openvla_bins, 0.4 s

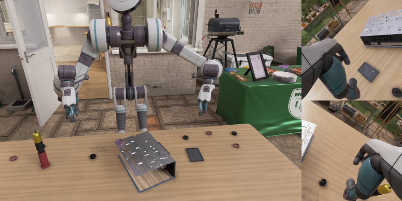R -401 95 1049, 6 90 43, 12 42 -90, 29, tips 24 24 133, 25 93 135, 8 54 92. L 295 73 1145, 1 91 41, 30 -40 87, 28, tips 24 -24 133, 25 -92 135, 9 -55 93. Base. Camera 782, -1 -91 -42

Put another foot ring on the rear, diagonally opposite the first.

55 125 127 126 116 125 62 128 128 128 128 128 128 128 128 128 128 128 128 128 128 128 62 128 128 128 128 128 128 128 128 128 128 128 128
